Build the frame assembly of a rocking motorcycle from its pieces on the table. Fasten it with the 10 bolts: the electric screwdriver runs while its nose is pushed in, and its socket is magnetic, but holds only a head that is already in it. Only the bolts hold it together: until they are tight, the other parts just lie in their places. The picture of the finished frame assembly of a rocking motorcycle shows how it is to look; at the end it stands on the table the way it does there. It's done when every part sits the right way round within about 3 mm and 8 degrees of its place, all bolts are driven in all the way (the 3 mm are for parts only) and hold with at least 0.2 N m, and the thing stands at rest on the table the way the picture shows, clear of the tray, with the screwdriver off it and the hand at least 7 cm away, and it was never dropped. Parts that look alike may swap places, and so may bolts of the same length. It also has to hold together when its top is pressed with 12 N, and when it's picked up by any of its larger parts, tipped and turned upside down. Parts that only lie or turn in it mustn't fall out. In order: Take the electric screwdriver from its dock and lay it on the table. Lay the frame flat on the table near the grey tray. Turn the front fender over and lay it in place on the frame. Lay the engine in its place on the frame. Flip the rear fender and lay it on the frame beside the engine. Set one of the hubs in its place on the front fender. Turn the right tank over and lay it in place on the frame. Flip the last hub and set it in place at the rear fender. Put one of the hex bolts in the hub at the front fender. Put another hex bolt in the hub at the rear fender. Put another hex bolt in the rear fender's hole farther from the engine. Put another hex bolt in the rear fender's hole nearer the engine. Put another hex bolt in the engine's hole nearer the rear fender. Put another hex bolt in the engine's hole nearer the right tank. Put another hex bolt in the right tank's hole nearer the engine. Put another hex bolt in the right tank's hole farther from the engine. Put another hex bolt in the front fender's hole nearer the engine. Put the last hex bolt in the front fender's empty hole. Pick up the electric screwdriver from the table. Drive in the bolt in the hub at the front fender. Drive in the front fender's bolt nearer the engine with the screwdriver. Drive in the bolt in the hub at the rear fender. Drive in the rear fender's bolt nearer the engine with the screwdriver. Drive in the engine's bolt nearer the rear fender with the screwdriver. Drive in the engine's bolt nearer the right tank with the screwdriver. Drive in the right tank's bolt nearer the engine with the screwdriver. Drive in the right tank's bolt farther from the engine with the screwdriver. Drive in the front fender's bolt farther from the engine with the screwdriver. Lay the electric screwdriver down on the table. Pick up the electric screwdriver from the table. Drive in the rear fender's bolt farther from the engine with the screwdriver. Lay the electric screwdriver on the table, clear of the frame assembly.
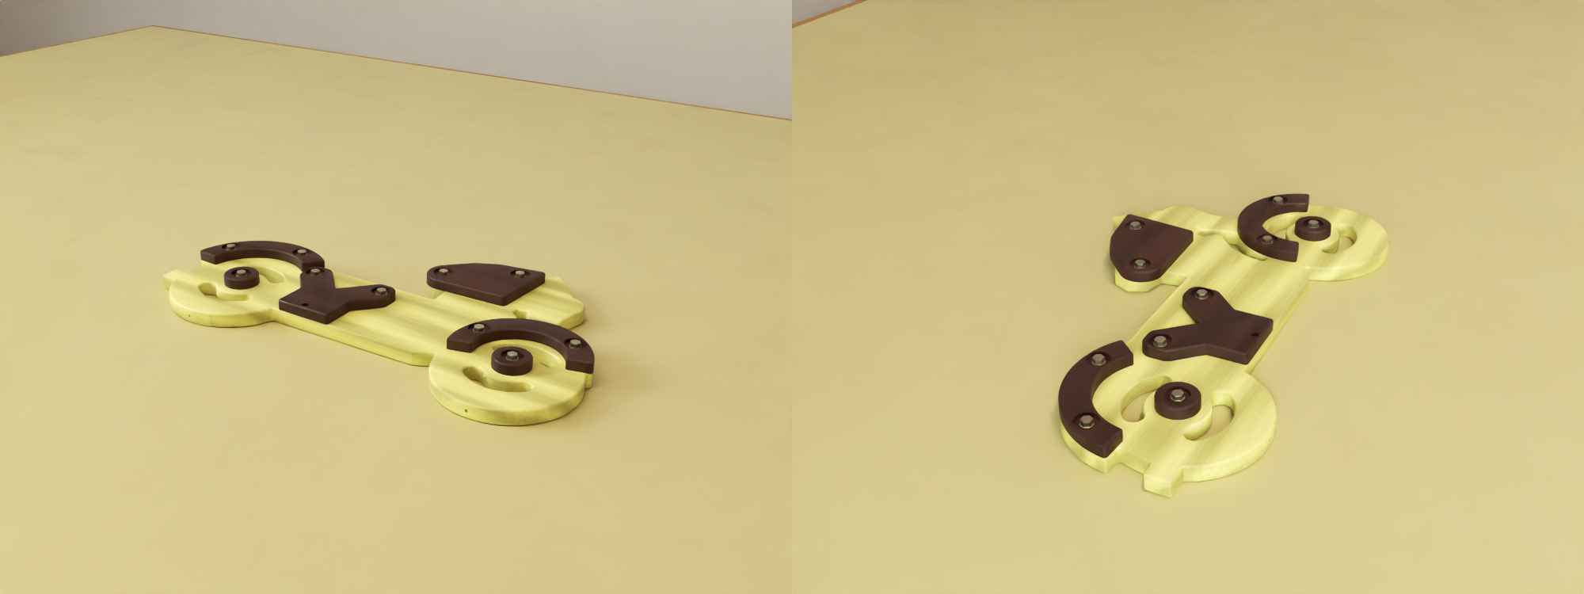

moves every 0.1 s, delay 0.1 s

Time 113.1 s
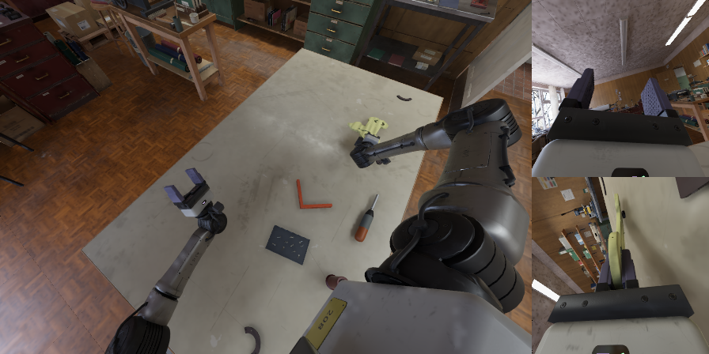C562 R623666388554528580485596476009e626579323 L439614310461423551536538585074e428635212 E455562

R484500478
R484500477
R485500477
R485501477
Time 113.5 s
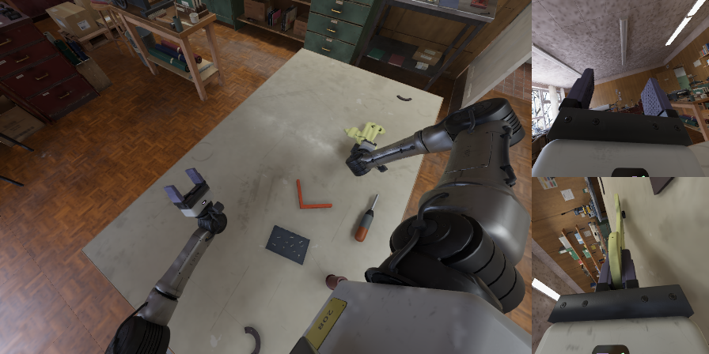C562 R617666379554528579485596476009e626579323 L439614310461423551536538585074e428635212 E455562

R484501477
R483501477
R483501478
R484502478
